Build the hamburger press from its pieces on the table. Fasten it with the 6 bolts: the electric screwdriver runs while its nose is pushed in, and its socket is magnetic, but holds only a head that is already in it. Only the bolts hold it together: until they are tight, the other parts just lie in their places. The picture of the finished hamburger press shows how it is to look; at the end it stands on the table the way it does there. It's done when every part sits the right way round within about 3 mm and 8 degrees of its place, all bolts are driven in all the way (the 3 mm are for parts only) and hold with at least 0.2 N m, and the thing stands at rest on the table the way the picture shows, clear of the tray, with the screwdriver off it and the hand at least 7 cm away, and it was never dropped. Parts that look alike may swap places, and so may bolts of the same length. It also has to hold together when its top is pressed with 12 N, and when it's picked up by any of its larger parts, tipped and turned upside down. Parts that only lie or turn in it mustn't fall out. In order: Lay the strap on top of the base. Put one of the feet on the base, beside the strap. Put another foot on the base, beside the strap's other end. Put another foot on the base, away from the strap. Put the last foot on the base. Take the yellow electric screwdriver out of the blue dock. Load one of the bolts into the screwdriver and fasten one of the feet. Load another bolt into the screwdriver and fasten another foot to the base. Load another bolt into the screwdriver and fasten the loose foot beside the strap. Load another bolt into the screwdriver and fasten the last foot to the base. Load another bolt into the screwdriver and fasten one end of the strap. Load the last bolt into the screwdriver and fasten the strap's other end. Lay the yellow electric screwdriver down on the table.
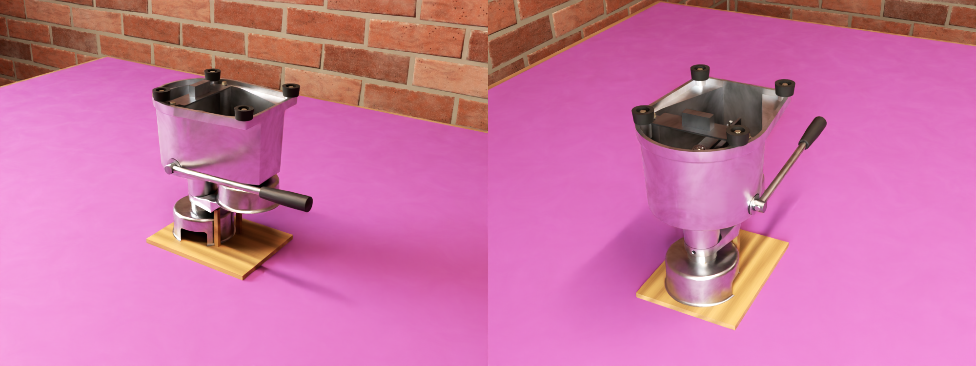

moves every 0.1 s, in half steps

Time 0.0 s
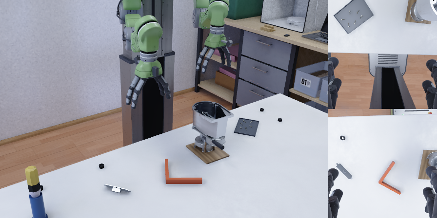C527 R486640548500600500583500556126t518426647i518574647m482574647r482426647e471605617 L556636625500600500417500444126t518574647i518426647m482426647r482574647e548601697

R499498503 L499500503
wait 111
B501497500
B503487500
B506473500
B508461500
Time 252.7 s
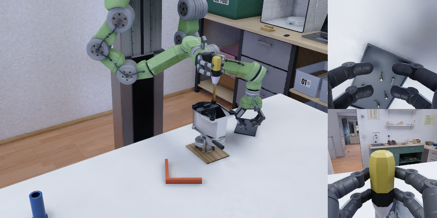C527 R550624584534507406406500466026t519479646i518521645m482521646r482479646e459652644 L597700607499600500400499496024t518520631i518480630m482480630r482520630e554639671

Ri502454471m502454471r502545473
Ri502454471m502454471r502545473
Ri502454471m502454471r502545473
R499508503i502454471m502454471r502545473
Ri502454471m502454471r502545473
Ri502454471m502454471r502545473
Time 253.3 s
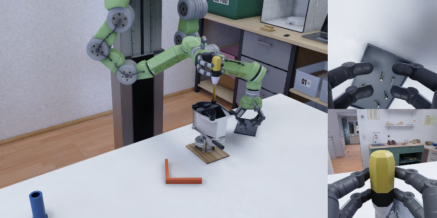C527 R550624584534506406406500466026t519479646i518521645m482521646r482479646e459652644 L597700607500600500400499496024t518520631i518480630m482480630r482520630e554639671

Ri502454471m502454471r502545473
Ri502454471m502454471r502545473
Ri502454471m502454471r502545473
R498508501t499531484i502453470m502453470r502544474
Ri502453470m502453470r502544474
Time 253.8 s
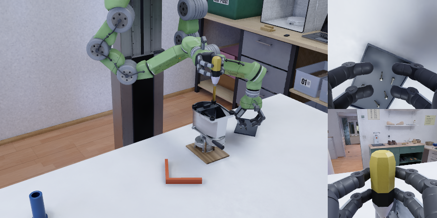C527 R550624584534506406406500466026t518480645i518522646m482521646r482479645e459652644 L597700607499600500400499496024t518520631i518480630m482480630r482520630e554639671

Ri502453470m502453470r502544474
Ri502453470m502453470r502544474
Ri502453470m502453470r502544474
Ri502453470m502453470r502544474
Ri502453470m502453470r502544474
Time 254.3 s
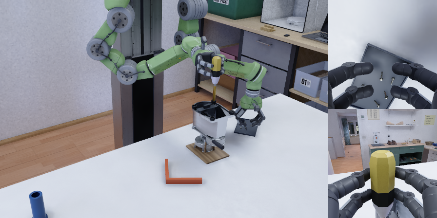C527 R550624584534506406406500466026t518480645i518522646m482521646r482479645e459652644 L597700607499600500400499496024t518520631i518480630m482480630r482520630e554639671

Ri502453470m502453470r502544474
Ri502453470m502453470r502544474
Ri502453470m502453470r502544474
Ri502453470m502453470r502544474
Ri502453470m502453470r502544474
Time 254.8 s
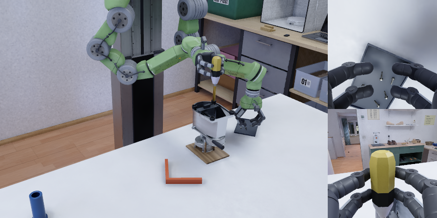C527 R550624584534506406406500466026t518480645i518522646m482521646r482479645e459652644 L597700607499600500400499496024t518520631i518480630m482480630r482520630e554639671

R498502501i502453470m502453470r502544474
R498498501i501453470m502453470r502544474
R498494501i501453470m501453470r502544474
R498492501i501453470m501453470r502544474
R499490503i501453470m501453470r502544474
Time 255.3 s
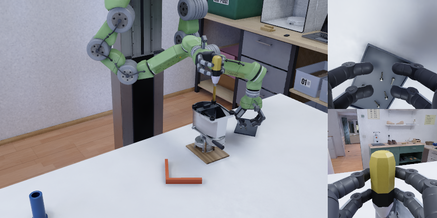C527 R550623584534507406406500466026t518480645i518522646m482521646r482479645e459652644 L597700607499600500400499496024t518520631i518480630m482480630r482520630e554639672

R497486503i501453469m501453469r501544474
R497482503i501453469m501453469r501544474
R497486503i501454470m501453470r501544474
R498488501i501454470m501453470r501544474
R498488501i501454470m501453470r501544474
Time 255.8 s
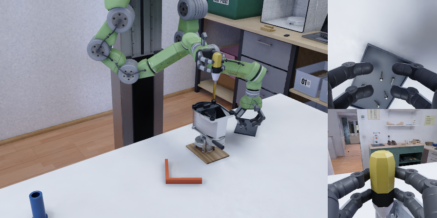C527 R550620584534507406406500466026t518479646i518522646m482521646r482479645e461651644 L597700607499600500400499496024t518520631i518480630m482480630r482520630e554639672

R498486501i501454470m501453470r501544474
R498486501i501454470m501453470r501544474
R499486503i501454470m501453470r501544474
R497486503i501454470m501453470r501544474
R496486502i501454470m501453470r501544474
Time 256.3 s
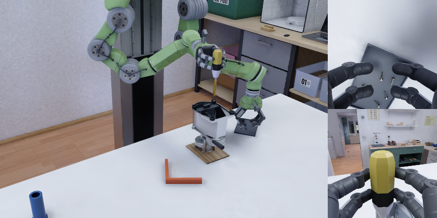C527 R550617584534507406406500466026t518479646i518522646m482521646r482479645e462650644 L597700607499600500400499496024t518520631i518480630m482480630r482520630e554639672

R498488501i501454470m501453470r501544474
R498492501i501454470m501453470r501544474
Ri501454470m501453470r501544474
Ri501454470m501453470r501544474
Ri501454470m501453470r501544474
Ri501454470m501453470r501544474
Ri501454470m501453470r501544474
Ri501454470m501453470r501544474
Ri501454470m501453470r501544474
Ri501454470m501453470r501544474
Ri501454470m501453470r501544474
Ri501454470m501453470r501544474
Ri501454470m501453469r501544474
Rt501532484i501454470m501453469r501544474
Ri501454470m501453469r501544474
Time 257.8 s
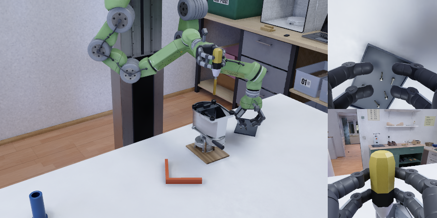C527 R550616584534507406406500466026t518479646i518522646m482521646r482479645e462650644 L597700607499600500400499496024t518520631i518480630m482480630r482520630e554639672

Ri501454470r501544474
Ri501454470m501453470r501544474
Ri501454470m501453470r501544474
Ri501454470m501453470r501544474
Ri501454470m501453470r501544474
Ri501454470m501453470r501544474
Ri501454470m501453470r501544474
Ri501454470m501453470r501544474
Ri501454470m501453470r501544474
Ri501454470m501453470r501544474
Ri501454470m501453470r501544474
Ri501454470m501453470r501544474
Ri501454470m501453470r501544474
Ri501454470m501453470r501544474
Ri501454470m501453470r501544474
Ri501454470m501453470r501544474
Ri501454470m501453470r501544474
Ri501454470m501453470r501544474
Ri501454470m501453470r501544474
Ri501454470m501453470r501544474
Ri501454470m501453470r501544474
Ri501454470m501453470r501544474
Ri501454470m501453470r501544474
Ri501454470m501453470r501544474
Ri501454470m501453470r501544474
Ri501454470m501453470r501544474
Ri501454470m501453470r501544474
Ri501454470m501453470r501544474
Ri501454470m501453470r501544474
Ri501454470m501453470r501544474
Ri501454470m501453470r501544474
Ri501454470m501453470r501544474
Ri501454470m501453470r501544474
Ri501454470m501453470r501544474
Ri501454470m501453470r501544474
Ri501454470m501453470r501544474
Ri501454470m501453470r501544474
Ri501454470m501453470r501544474
Ri501454470m501453470r501544474
Ri501454470m501453470r501544474
Ri501454470m501453470r501544474
Ri501454470m501453470r501544474
Ri501454470m501453470r501544474
Ri501454470m501453470r501544474
Ri501454470m501453470r501544474
Ri501454470m501453470r501544474
Ri501454470m501453470r501544474
Ri501454470m501453470r501544474
Ri501454470m501453470r501544474
Ri501454470m501453470r501544474
Ri501454470m501453470r501544474
Ri501454470m501453470r501544474
Ri501454470m501453470r501544474
Ri501454470m501453470r501544474
Ri501454470m501453470r501544474
Ri501454470m501453470r501544474
Ri501454470m501453470r501544474
Ri501454470m501453470r501544474
Ri501454470m501453469r501544474
Ri501454470m501453469r501544474
Ri501454470m501453470r501544474
Rt499532484i501454470m501453470r501544474
Ri501454470m501453470r501544474
Ri501454470m501453469r501544474
Rt500532484i501454470m501453469r501544474 Lt500496499i500502500m500502500r500498500
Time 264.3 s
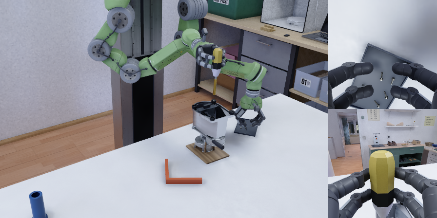C527 R550616584534507406406500466026t518479646i518521645m482521646r482479645e462650644 L597700607499600500400499496024t518520631i518480630m482480630r482520630e554639672

Ri501454470m501453469r501544474 Lt500493499i500505500m500505500r500495500
Ri501454470m501453470r501544474 Lt500494500
Ri501454470m501453470r501544474 Li500505500m500505500r500495500
Ri501454470m501453469r501544474 Lt500501500i500501499m500502499r500498499
Ri501454470m501453469r501544474 Lt500499499i500505498m500505498r500495498
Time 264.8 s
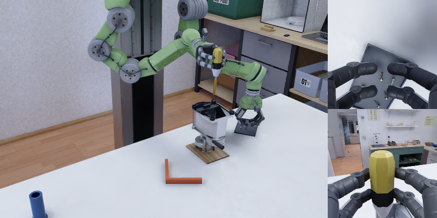C527 R550616584534507406406500466026t518479646i518521645m482521646r482479645e462650644 L597700607499600500400499496013t518514631i518485630m482486630r482514630e554639672

Ri501454470m501453469r501544474 Lt500496497i500508496m500508496r500492496
Ri501454470m501453469r501544474 Lt500494496i500510495m500509495r500491495
Ri501454470m501453469r501544474 L498500501500498500500t500494497m500508496r500492496
Ri501454470m501453469r501544474 L501508502500496500500t500503503i500495504m500495504r500505504
Ri501454470m501453469r501544474 L501518502500494500500i500493505
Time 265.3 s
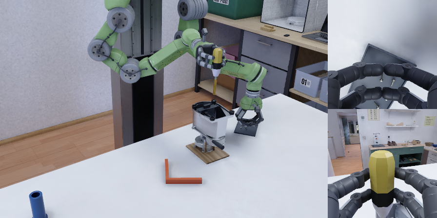C527 R550616584534507406406500466026t518479646i518521645m482521646r482479645e462650644 L597701607499600500400499494003t518510629i518492628m482492628r482508628e554640671

Ri501454470m501453469r501544474 L501530502500492500500m500494504r500506504
Ri501454470m501453469r501544474 L500536500499490498500
Ri501454470m501453469r501544474 L499532503499492498500
Ri501454470m501453469r501544474 L498520501
Ri501454470m501453469r501544474 L498512501
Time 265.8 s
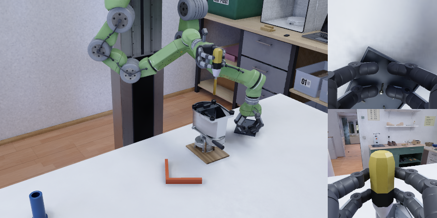C527 R550616584534507406406500466026t518479646i518521645m482521646r482479645e462650644 L597708607500600500401500489010t518513631i518487630m482487631r482513631e554642671

Ri501454470m501453469r501544474 L498508501
Ri501454470r501544474
Rr501544474 L499506503
Rr501544474
hold
Lt500501502
hold
L499506503
Lt500501503
hold
L499508503
hold
Lt500502503
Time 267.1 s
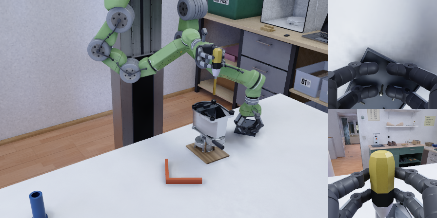C527 R550616584534507406406500466026t518479646i518521645m482521646r482479645e462650644 L597709607500600498401500489009t518512630i518487630m482487631r482513631e554643672

Lt500502504
hold
Lt500501502i500501500m500501500r500499500
Lt500499500i500504498m500504498r500496498
Lt500498499m500505498r500495498
Li500504498
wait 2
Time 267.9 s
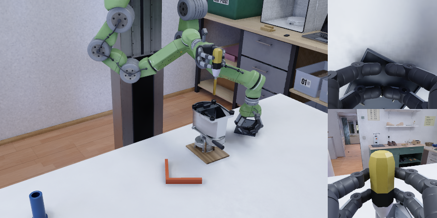C527 R550616584534507406406500466026t518479646i518521645m482521646r482479645e463650644 L597709607500600499401500489003t518510627i518491629m482492629r482508629e554643671

Lt500500502i500501500
Lt500499501i500501500m500501500r500499500
Li500501500
Lt500499501i500501500m500502500r500498500
Li500502500
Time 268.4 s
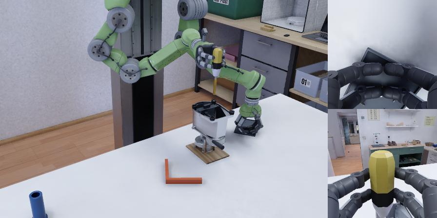C527 R550616584534507406406500466026t518479646i518521645m482521646r482479645e462650644 L597709607500600499401500489000t518509628i518492628m482493629r482507629e554643671

Rt501532483 Lt500499501
Lm500502499r500498499
Li500502500m500503499r500497499
Lt500499500
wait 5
L498500501t500498500i500503499m500505498r500495498
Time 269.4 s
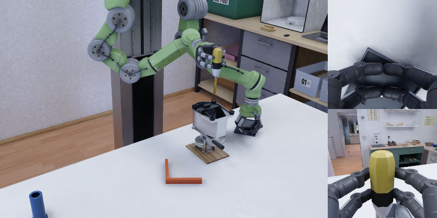C527 R550616584534507406406500466026t519479646i518521645m482521646r482479646e462650644 L597709607500600499401500489000t518508629i518494629m482493630r482507629e554643671

L498494501t500496499i500506497m500508496r500492496
L498488501t500496498i500507496m500509495r500491495
L498482501
L496478502
L498500501t500496498
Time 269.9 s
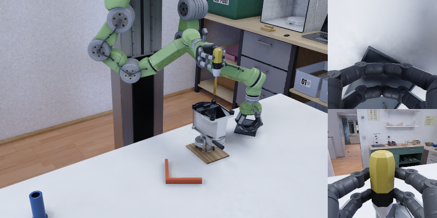C527 R550616584534507406406500466026t519479646i518521645m482521646r482479646e462650644 L597706607500600499401500489000t518507629i518495628m482493630r482507630e554642672

hold
hold
hold
hold
hold
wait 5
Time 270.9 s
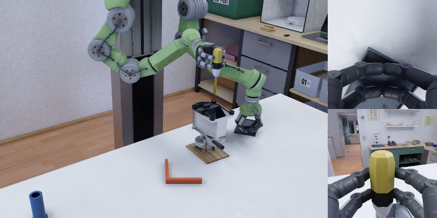C527 R550616584534507406406500466026t519479646i518521645m482521646r482479646e462650644 L597708607500600500401500489000t518506629i518495628m482493630r482507630e554642671

hold
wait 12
R504494498500496500500 L498496501499504498500
R511486495501492502500 L499494498496510495500
R524478489502484504500 L500490491491520491500
R537474485503474505500 L501484484489530485500
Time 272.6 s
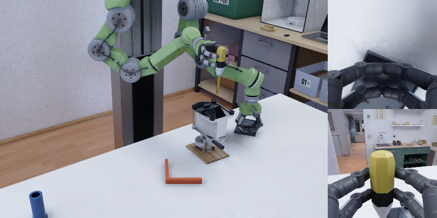C527 R555614582541509409409498458026t519479646i518521645m482521646r482479646e463649644 L598706605504600495400504499000t518506629i518495628m482493630r482507630e553643673

R553474480503462507500 L502476479485540483500
R562478476503452507500 L502472477484548479500
R563484475503446503500 L504468476483552477500
R562490476504444500500 L504468476482552475500
R562496476504444498500 L503468474482552475500
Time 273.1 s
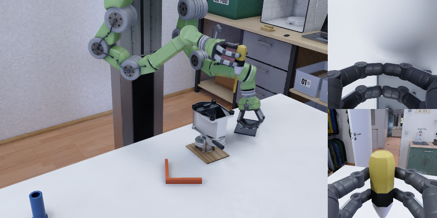C527 R572611575575514436435497424026t519479646i518521645m482521646r482479646e465645640 L599699598517595476412526539000t518506629i518495628m482493630r482507630e548647678

R562502476502444495500 L505468473484550474500
R557508480498450492500 L507470472484550474500
R551514485498458490500 L507472472483552473500
R539516493499470489500m501454470 L507474472481552473500
R525512497499480489500 L505476473481550473500
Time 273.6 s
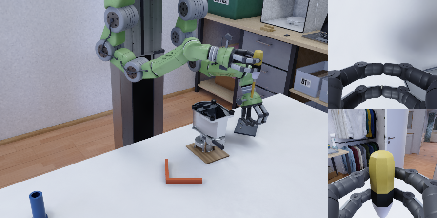C527 R587614572594509466466500406026t519479646i518521645m482521646r482479646e471644632 L601691590522585452446551567000t518506629i518495628m482493630r482507630e546651683

R511508499 L503476474481550473500
R503502501r501544474 L503478474480550472500
Rr501544474 L502480475480550472500
Rm501454470r501544474 L501480478478548471500
Rm501454470r501544474 L500480480477546469500
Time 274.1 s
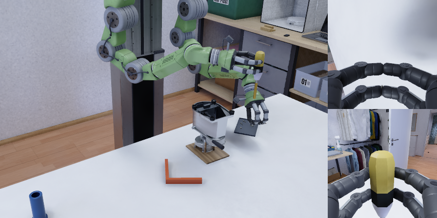C527 R588615572595507469469500405026t519479646i518521645m482521646r482479646e472645631 L602686582515570430494572570000t518506629i518495628m482493630r482507630e545655686

Ri501454471m501454470r501544474 L499480483477546469500
Ri501454471m501454470r501544474 L497478484476546467500
Ri501454471m501454470r501544474 L494478487475544465500
Ri501454471m501454470r501544474 L491478491474540463500
Ri501454471m501454470r501544474 L489476490474540463500
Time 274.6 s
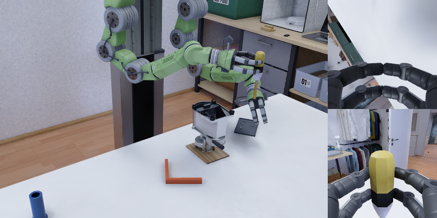C527 R588615572595507469469500405026t519479646i518521645m482521646r482479646e472645631 L600680578503550413541579546000t518506629i518495628m482493630r482507630e546659688

Ri501454471m501454470r501544474 L487476491473538462500
Ri501454471m501454470r501544474 L487476491472538462500
Ri501454471m501454470r501544474 L485478491471536461500
Ri501454471m501454470r501544474 L485476491471536461500
Ri501454471m501454470r501544474 L483478492473534460500
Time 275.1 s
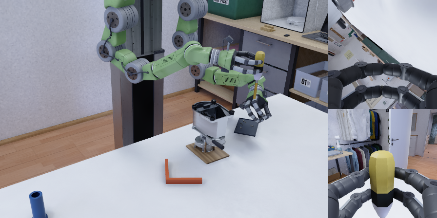C527 R588615572595507469469500405026t519479646i518521645m482521646r482479646e472645631 L596674575486529405576565508000t518506629i518495628m482493630r482507630e549662687

Ri501454471m501454470r501544474 L481478491472534458500
Ri501454471m501454470r501544474 L479478492470534459500
Rt499532484i501454471m501454470r501544474 L479476492470534459500
Ri501454471m501454470r501544474 L481478491470532459500
Ri501454471m501454470r501544474 L481476491470532459500
